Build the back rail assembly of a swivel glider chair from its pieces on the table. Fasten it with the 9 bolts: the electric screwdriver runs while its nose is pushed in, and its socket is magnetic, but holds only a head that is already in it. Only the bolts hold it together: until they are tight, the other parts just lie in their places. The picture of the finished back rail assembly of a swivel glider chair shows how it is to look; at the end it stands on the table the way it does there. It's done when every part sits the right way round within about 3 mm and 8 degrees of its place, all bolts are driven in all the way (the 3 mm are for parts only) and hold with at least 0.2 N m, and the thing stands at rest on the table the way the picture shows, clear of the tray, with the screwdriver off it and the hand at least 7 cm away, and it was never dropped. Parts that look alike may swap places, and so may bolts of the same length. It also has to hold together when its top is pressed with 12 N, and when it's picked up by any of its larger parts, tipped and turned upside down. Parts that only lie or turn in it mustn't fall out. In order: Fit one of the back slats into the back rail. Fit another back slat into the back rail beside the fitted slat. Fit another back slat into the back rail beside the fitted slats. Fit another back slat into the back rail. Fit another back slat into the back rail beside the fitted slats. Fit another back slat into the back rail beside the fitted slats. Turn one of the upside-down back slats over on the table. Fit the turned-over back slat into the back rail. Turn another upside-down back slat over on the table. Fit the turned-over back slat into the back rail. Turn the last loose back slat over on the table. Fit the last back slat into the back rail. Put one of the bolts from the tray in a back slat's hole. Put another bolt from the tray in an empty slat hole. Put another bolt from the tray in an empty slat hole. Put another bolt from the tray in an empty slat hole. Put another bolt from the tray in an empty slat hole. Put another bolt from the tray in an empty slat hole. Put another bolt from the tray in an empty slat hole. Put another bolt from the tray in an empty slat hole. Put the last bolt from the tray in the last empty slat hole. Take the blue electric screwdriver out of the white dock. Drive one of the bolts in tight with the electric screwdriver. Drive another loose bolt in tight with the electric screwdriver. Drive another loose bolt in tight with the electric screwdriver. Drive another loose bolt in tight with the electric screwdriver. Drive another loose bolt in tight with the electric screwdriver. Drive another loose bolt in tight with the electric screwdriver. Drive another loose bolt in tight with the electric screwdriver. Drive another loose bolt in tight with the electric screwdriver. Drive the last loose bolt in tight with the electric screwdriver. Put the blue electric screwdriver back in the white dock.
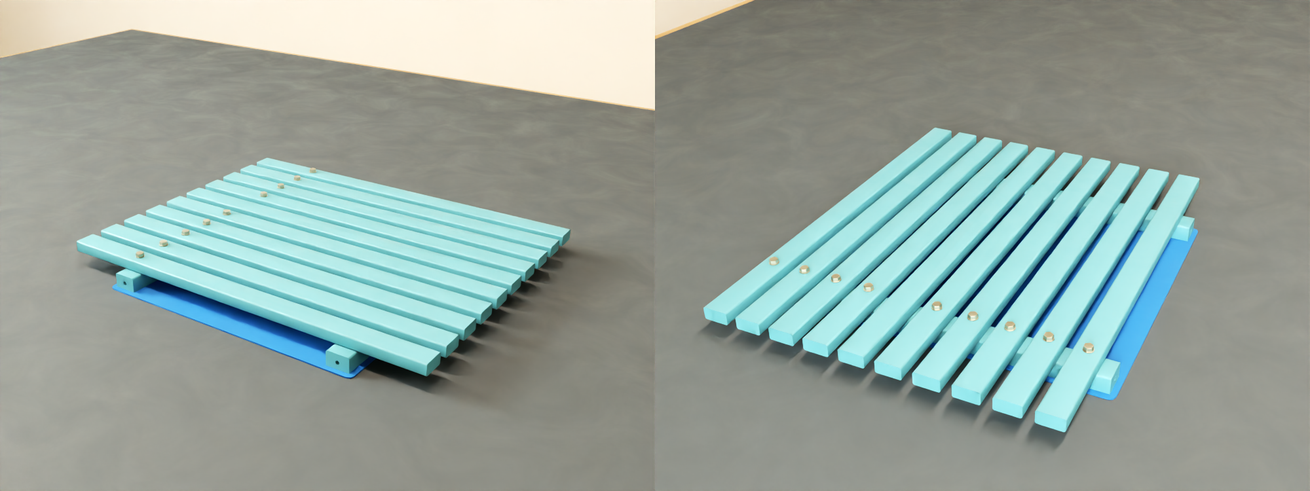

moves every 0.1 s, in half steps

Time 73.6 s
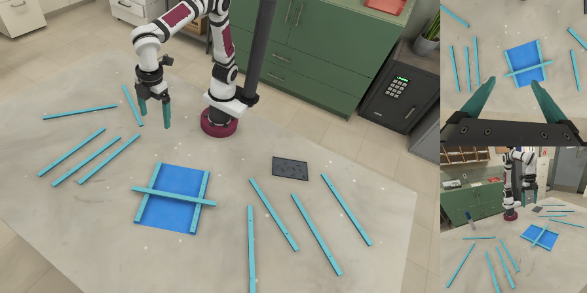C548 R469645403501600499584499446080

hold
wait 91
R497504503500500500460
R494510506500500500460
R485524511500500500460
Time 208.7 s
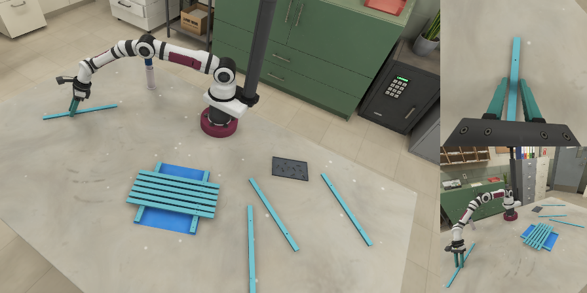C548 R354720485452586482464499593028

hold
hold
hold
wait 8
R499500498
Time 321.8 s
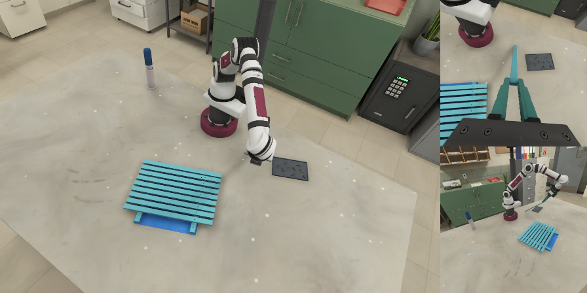C548 R551674396518582554595499469018

R483576438489500504500
R484580444489500504500
R487586452489502504500
R489590457488502502500
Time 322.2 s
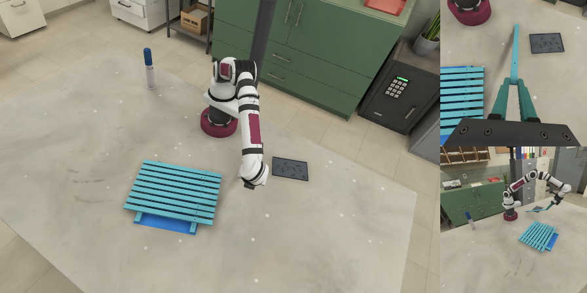C548 R548692385516586549595499469018

R490592463490500501500
R492592467490500503500
R494588473489500504500
R494578481488500502500
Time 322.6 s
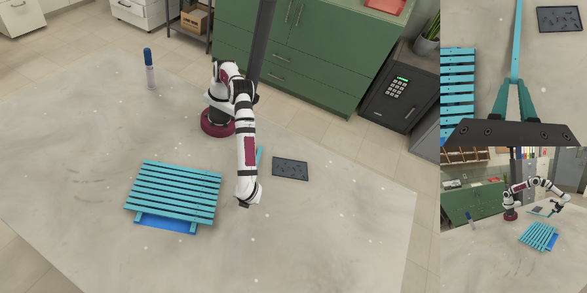C548 R546712379515589544595499469018

R494564487
R495544491494500502500
R496526495
R499512498
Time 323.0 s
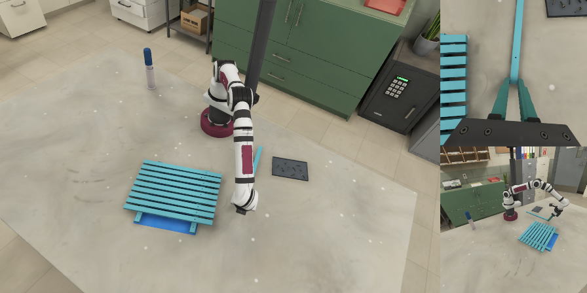C548 R545720377514590541595499469018

hold
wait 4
R500500500500500500515
R500500500500500500513
hold
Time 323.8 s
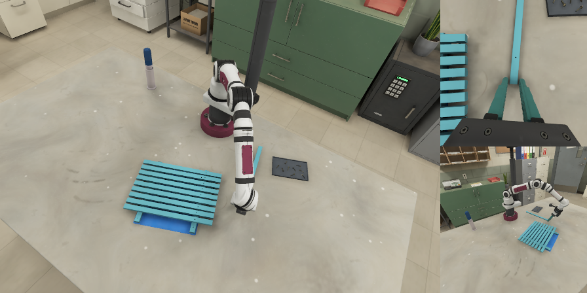C548 R546720377514590541595499469032

hold
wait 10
R501490502
R501474502
R502470506496500501500
